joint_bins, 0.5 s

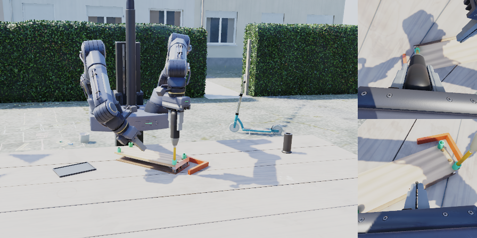R joints -10 62 -17 72 40 65 43, 544 -36 89, -18 66 -73, 92 38 12, 2. L joints -20 59 -12 52 -9 74 -46, 625 81 194, 0 -1 -100, -88 -47 0, 36. Torso joints 511. Base. Camera 1891 -265 538, -94 26 -23, 27 96 2

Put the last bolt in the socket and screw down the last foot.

137 168 152 89 157 143 157 0 128 128 128 128 128 128 128 45 128 128 128 128
